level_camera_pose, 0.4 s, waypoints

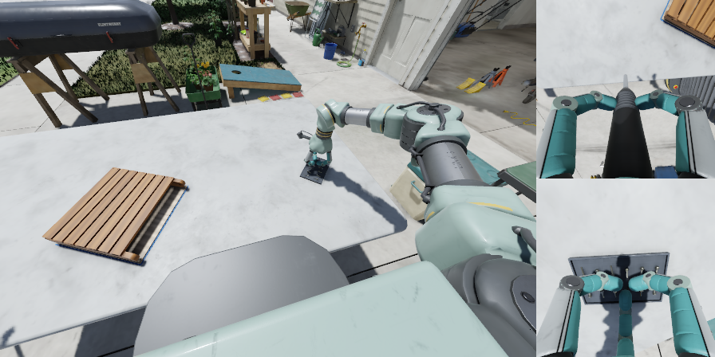R 209 565 552, 0 100 -1, 88 0 48, 11, tips 0 -13 133, 12 7 133, -12 7 133. L -799 265 14, 0 100 0, 76 0 65, 28, tips 0 23 132, 18 -11 133, -19 -12 133. Base. Head -15 50. Camera 1352, 0 77 63, 100 0 0
R552641388500600499588500548011t500500500i500500500m500500500 L300566254500600500576500565028t500500500i500500500m500500500 B500500500 E500500

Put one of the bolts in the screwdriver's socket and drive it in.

R552646389500600499583500555011 L300566254500600500576500565013t500489494i477509482m524509482 E501500
